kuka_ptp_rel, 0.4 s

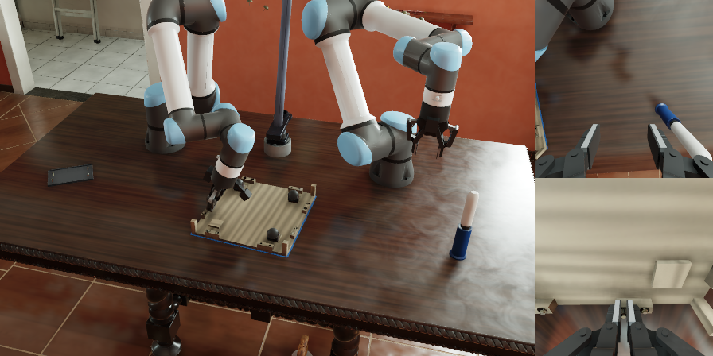R joints 33 21 111 119 107 130, 432 -102 46, -3 -37 -93, 100 -9 0, 6. L joints -46 -35 124 89 90 -51, 329 504 276, 0 0 -100, 9 100 0, 56. Camera 1724 401 1075, -80 -20 -56, -25 97 1

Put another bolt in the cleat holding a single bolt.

R: GRIP(21.4)
